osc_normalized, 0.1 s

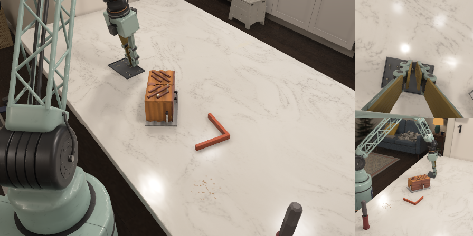R 832 108 36, 17 -9 -98, -50 -87 -1, 11. Base. Camera -384 -426 822, 73 20 -65, 26 -97 0

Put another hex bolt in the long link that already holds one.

[-0.001, 0.002, -0.009, 0.000, 0.000, 0.000, 0.87, 0.000, 0.000, 0.000]
